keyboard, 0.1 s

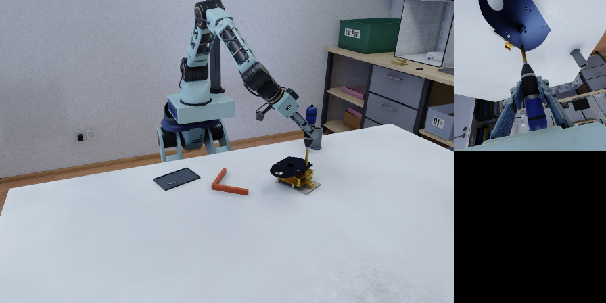R 272 461 1129, 67 71 20, -28 0 96, 34. Base. Camera 663, 0 43 90, 100 1 0

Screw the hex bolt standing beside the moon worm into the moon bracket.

> r6 x14
